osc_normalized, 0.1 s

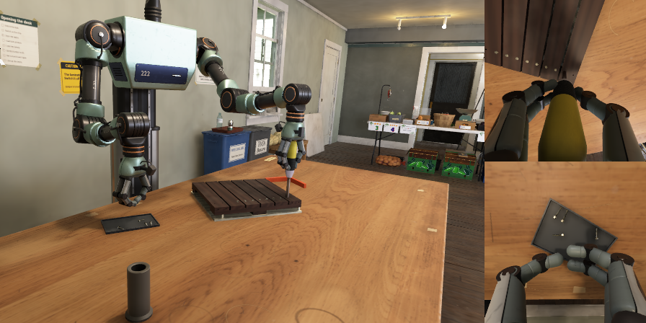R 436 -281 815, 0 0 -100, 30 -95 0, 4, tips 0 -11 129, 12 10 130, -12 10 130. L 636 187 921, -1 0 -100, 13 99 0, 23, tips 0 20 144, 12 -19 146, -12 -21 146. Base. Camera 1333 -724 1168, -70 68 -21, 69 72 5

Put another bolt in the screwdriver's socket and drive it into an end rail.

[0.000, 0.000, 0.000, 0.000, 0.000, 0.000, 0.93, 0.000, 0.000, 0.000, 0.000, 0.000, 0.000, 0.000, 0.000, 0.000, 0.000, 0.000, 0.000, 0.000, 0.000, 0.000, 0.87, 0.000, 0.000, 0.000, 0.000, 0.000, 0.000, 0.000, 0.000, 0.000, 0.000, 0.000, 0.000]
